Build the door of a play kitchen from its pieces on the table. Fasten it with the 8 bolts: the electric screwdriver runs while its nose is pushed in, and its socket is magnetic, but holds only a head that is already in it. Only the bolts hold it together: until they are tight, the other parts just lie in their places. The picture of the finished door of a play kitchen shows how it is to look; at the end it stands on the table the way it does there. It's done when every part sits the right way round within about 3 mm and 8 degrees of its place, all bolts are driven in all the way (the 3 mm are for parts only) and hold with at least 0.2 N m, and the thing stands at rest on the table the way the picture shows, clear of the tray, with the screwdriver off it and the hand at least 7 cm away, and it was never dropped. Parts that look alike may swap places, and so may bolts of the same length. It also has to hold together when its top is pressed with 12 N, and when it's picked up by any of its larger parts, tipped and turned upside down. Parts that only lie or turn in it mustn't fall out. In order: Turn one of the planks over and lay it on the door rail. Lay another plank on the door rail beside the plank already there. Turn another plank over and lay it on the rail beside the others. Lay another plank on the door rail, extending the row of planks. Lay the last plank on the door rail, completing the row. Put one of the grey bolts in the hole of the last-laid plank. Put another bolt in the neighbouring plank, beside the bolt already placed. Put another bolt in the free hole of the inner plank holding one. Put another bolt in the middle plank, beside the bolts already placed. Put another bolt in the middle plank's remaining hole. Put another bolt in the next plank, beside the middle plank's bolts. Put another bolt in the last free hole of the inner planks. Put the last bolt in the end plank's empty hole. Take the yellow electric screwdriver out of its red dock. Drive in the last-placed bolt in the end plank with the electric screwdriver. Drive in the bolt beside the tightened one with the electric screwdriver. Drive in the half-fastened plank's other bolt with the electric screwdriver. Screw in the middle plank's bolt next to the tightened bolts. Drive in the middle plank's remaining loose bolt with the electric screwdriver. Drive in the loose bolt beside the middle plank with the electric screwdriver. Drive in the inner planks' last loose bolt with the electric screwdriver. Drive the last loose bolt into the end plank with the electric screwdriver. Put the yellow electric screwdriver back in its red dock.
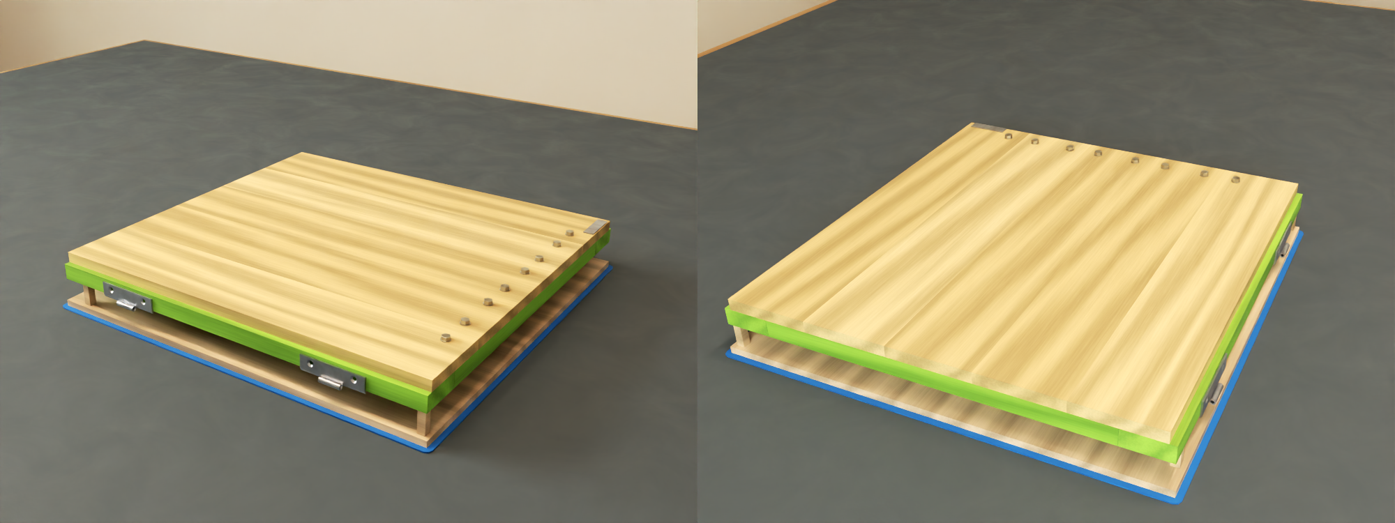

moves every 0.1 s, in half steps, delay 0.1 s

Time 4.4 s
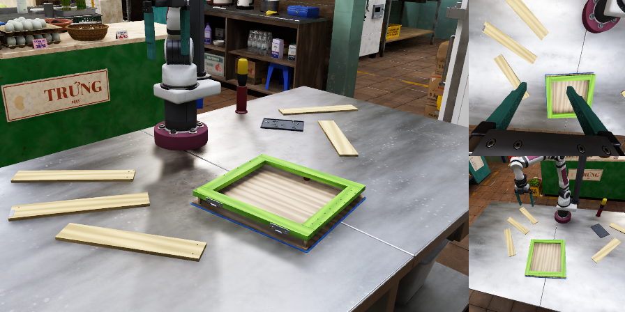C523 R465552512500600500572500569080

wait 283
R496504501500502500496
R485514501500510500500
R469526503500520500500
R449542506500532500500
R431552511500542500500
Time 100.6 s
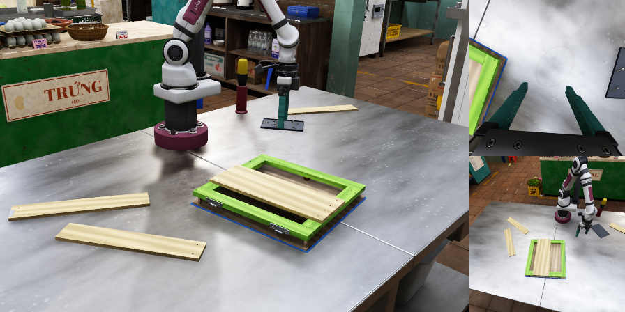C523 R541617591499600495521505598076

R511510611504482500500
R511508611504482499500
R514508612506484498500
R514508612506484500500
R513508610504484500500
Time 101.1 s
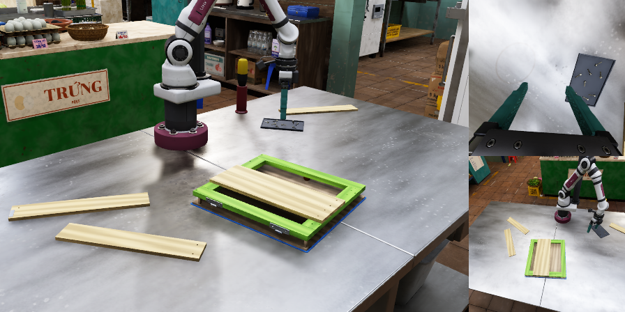C523 R544619619499600497507503600076

R512510608504484500500
R513512610504482500500
R515514610506482500500
R515516610506484500500
R515520610504484499500
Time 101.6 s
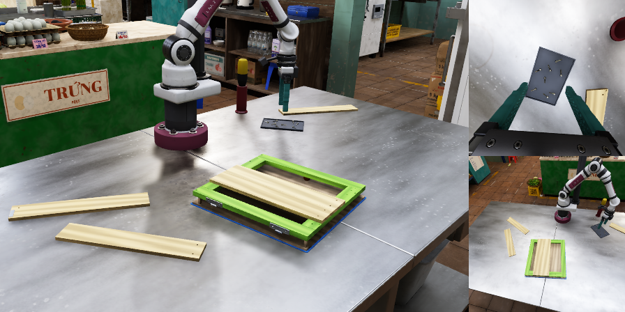C523 R548622647499600498492502600076

R514524608504484499500
R511532605504484500500
R509538599504484500500
R509544586504486499500
R508546567504490499500
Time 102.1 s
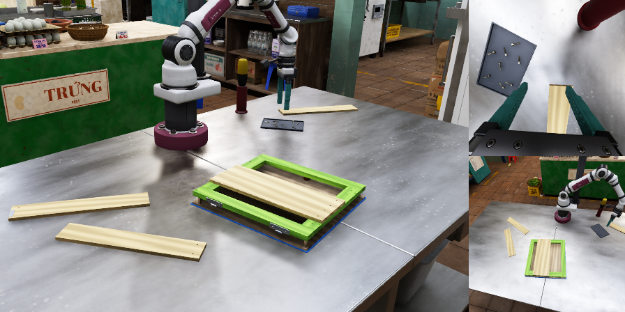C523 R550631672499600498478501598076

R505542543504494499500
R503530520
R503516508
hold
hold
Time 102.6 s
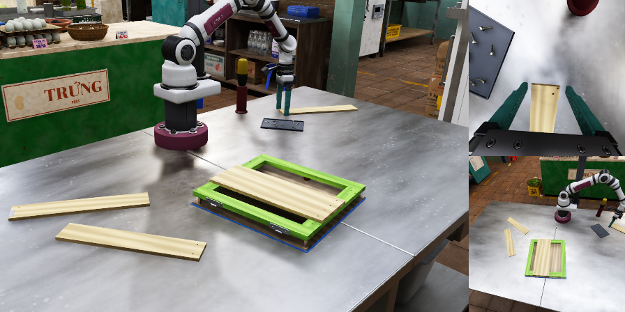C523 R551637678499600500476500597076

hold
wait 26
R502502499
R501504497500498500460
R501504497500498500460
R501502497500500500460
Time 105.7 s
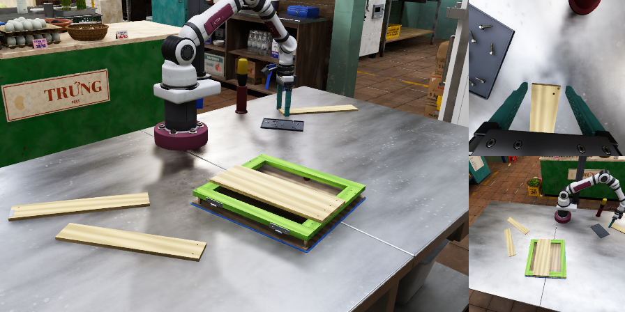C523 R552638678500600500475500597061

R502500499500500500460
R500500500500500500490
R500500500500500500490
R500500500500500500490
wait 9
R499494498500502500500
R499480496501504502500
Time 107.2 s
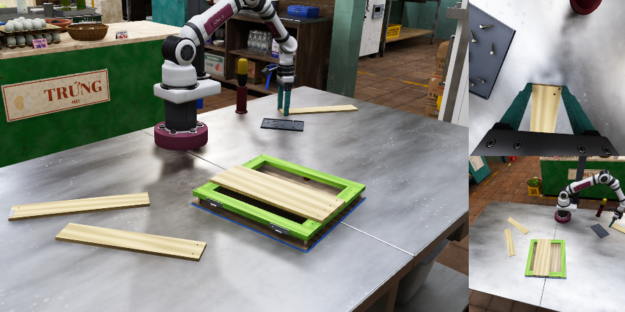C523 R552637677499600500476500597056

R498460490498510507500
R496438478497520516500
R497420469498530522500
R496410461498538529500
R499406458499542532500
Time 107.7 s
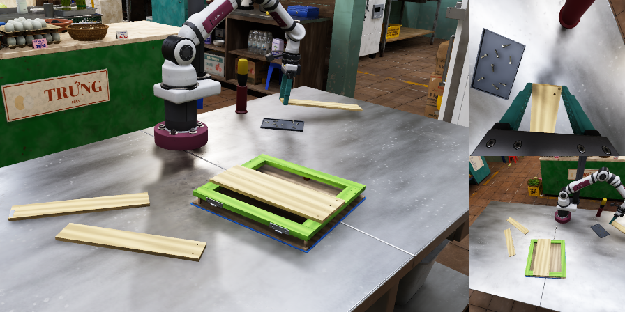C523 R551621671484599501496499600056

R504404454502546533500
R506404453504546535500
R507404450507548536500
R510408447511548536500
R513412444515548535500
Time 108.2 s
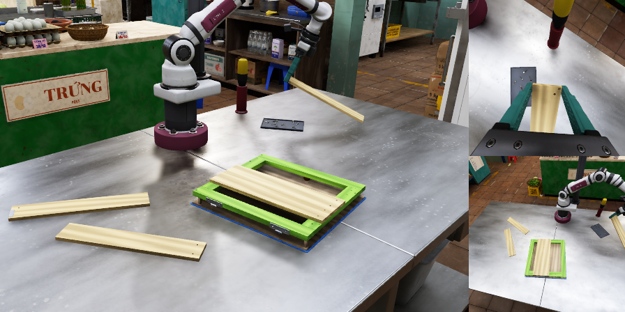C523 R552596659458589519538498592056

R514416441516546532500
R513420438518546532500
R512424434521548528500
R512430429525548527500
R511436426526548524500
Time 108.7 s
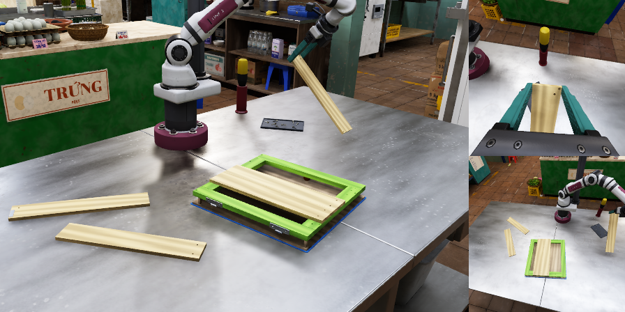C523 R555576642452569554574498568056

R507442421528548524500
R501446416529546521500
R495450412532546516500
R487456409533546513500
R483462408532546512500
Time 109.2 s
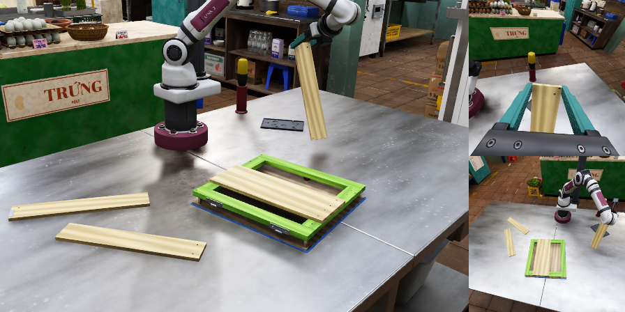C523 R555563621473543586595498530056

R477468408533544509500
R467474406534544505500
R459482406533542503500
R453492413532542501500
R446500418531540497500
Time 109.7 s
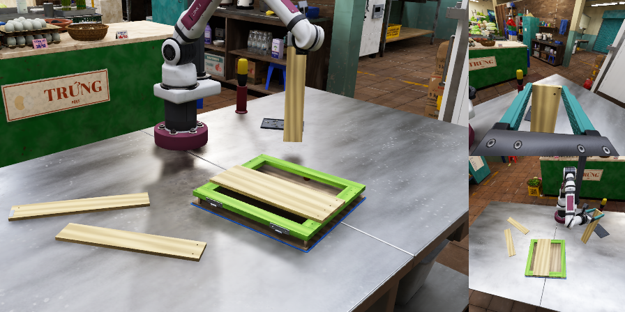C523 R546557597511514598599498489056

R437506421530540495500
R433512429530538493500
R433520441525534493500
R445524456519526493500
R464524473513516495500
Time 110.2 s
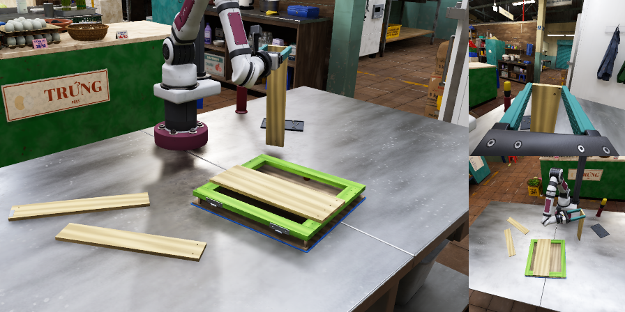C523 R530560580543489590590499457056

R480520486508506497500
R492512496
R497504499500500500500
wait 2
R500502500498500501508
R499506503496500501500
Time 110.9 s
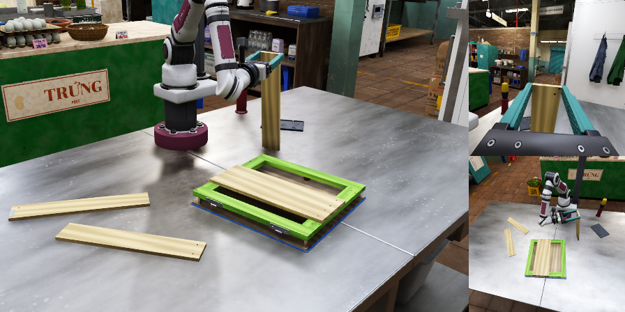C523 R528563578545485588589499454056

R499510503491500505500
R499512498478500510500
R499510496466500517500
R498506494458502520500
R498504494455502521500
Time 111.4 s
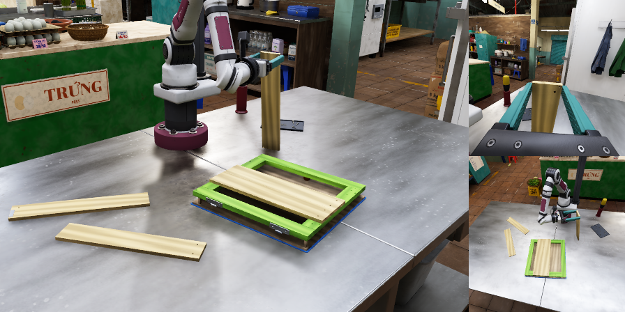C523 R527565578546505589589500454057

R497504492455500521500
R497504492455500521500
R497504492455502521500
R497502492455502521500
R495502491455500521500
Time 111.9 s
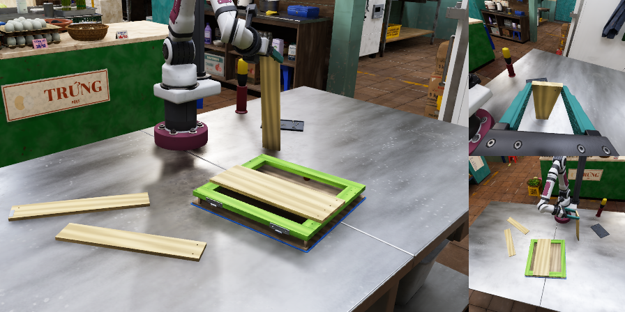C523 R527566576541549577589499454057

R494504489455500521500
R493504488455500523500
R493506486455500523500
R491506482455500521500
R490508480455500521500
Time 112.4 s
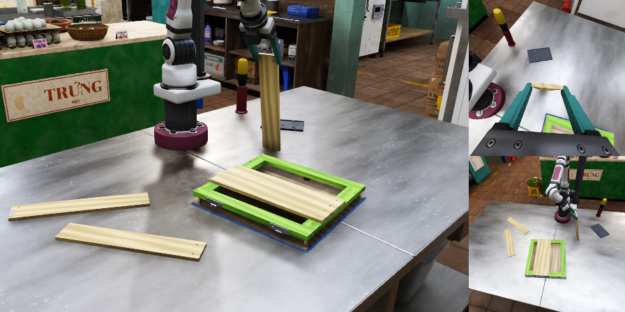C523 R525567573527582550589499455057

R490510478455500523500
R487512475453500524500
R485514471453500524500
R482516468453500524500
R477520462453500524500
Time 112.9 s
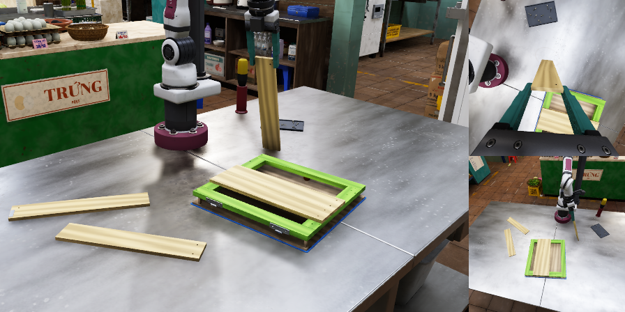C523 R522569566507599512589499455057

R475526456455500523500
R471538445457500522500
R462550433459500522500
R460560427470500517500
R460566425483500511500
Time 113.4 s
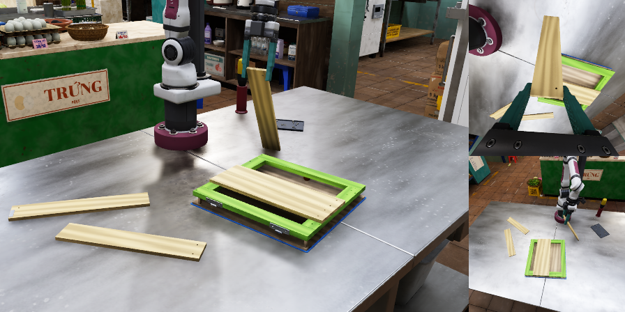C523 R514578552489596475589498455057

R461572429
R464578432496500501500
R467584440
R467586446
R471584455
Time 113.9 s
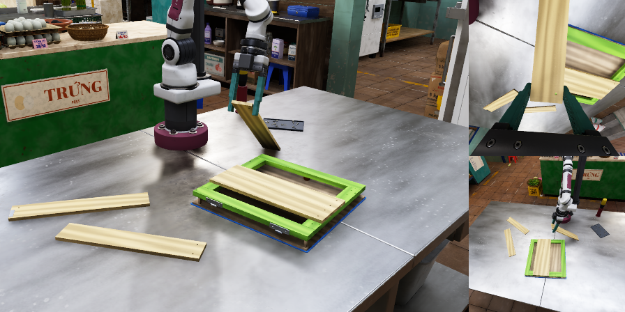C523 R506597534486594470589499455057

R476580464
R482562475
R487542483
R493524492
hold
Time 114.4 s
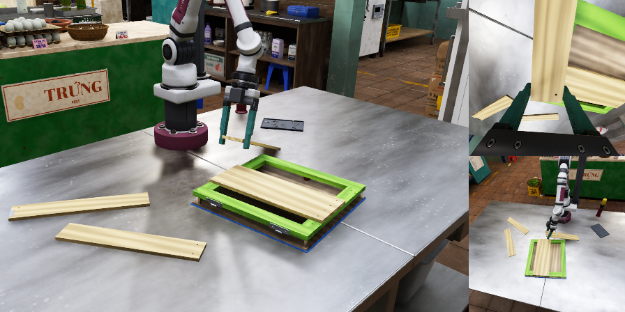C523 R501613526486594470589499455057

hold
hold
R498500501
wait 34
R500500500500498500490
hold
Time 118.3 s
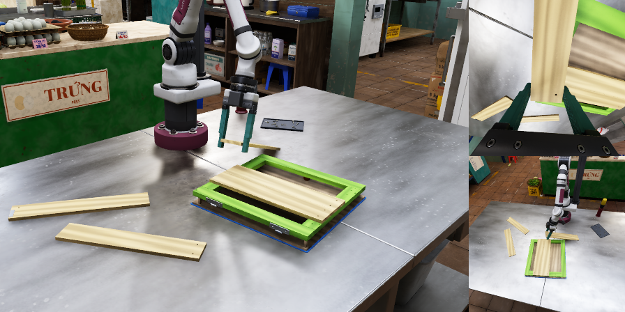C523 R501614526486594470589499455057

R499496498
R498486490502498499500
R495480476506496498500
R492484454509494497500
R489496431513490495500
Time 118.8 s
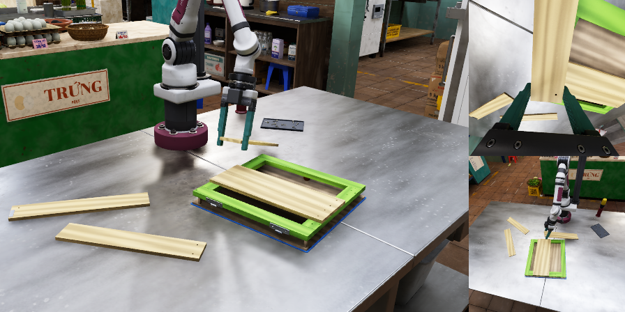C523 R500611521488596473591499458056

R486506418514486493500
R486514409514484493500
R485518407515482494500
R485524407517482494500
R485528407517484494500
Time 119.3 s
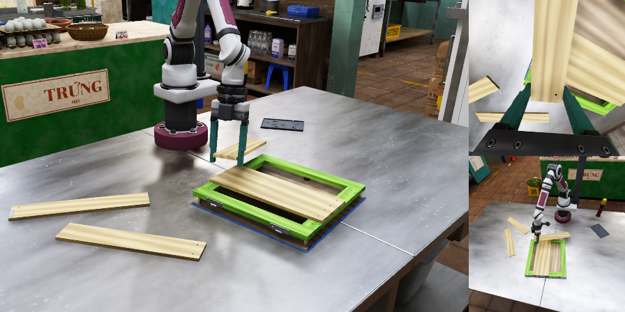C523 R497614498497599488596500472056

R486532409515484494500
R486536411513484495500
R488540417513486495500
R491546429512488498500
R493548447508492499500
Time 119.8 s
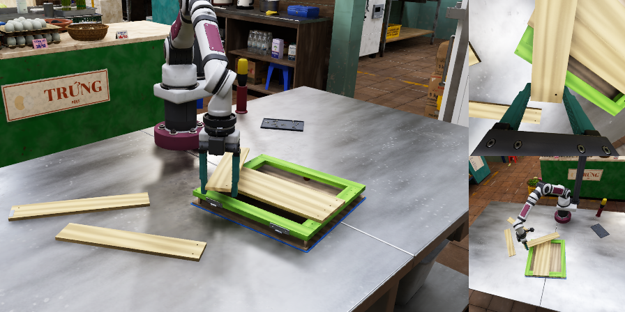C523 R493624477501600502599499485056

R495542470502496499500
R497532486500498500514
R500518494498498501511
hold
hold
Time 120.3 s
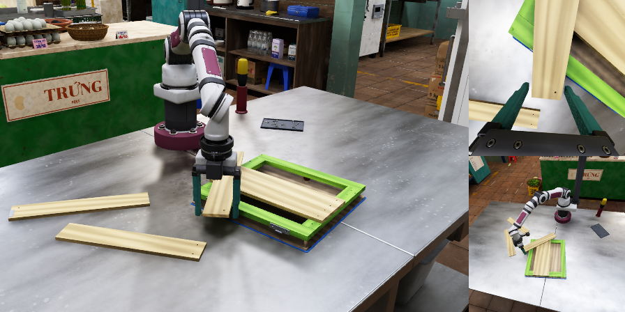C523 R493631473501600504599499488070

hold
hold
hold
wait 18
R500494506
R502484516
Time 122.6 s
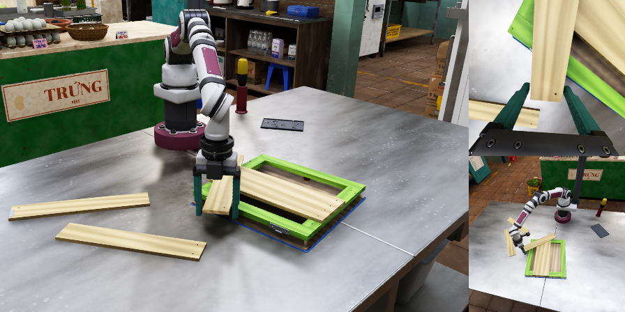C523 R493631473501600504599499488067

R505476537
R507476559498500501500
R511478581
R513482598498500501500
R512486602
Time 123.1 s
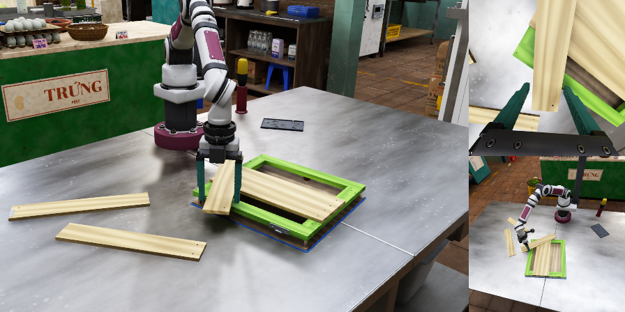C523 R495625487501600501599499488067

R510492596500500500500
R508502578
R507512553
R504514528503500501500
hold
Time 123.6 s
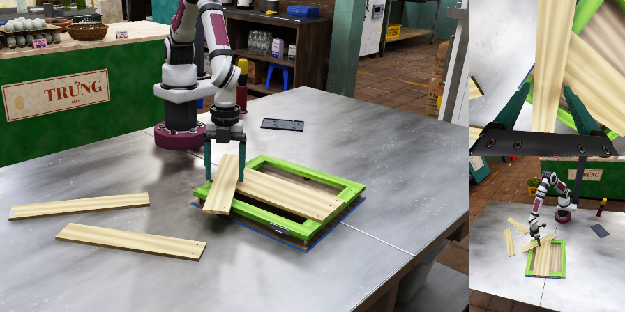C523 R497625506501600500599499488067

hold
R500500500500500500500
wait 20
R501500502
R501500502500502500460
R501498502500502500460
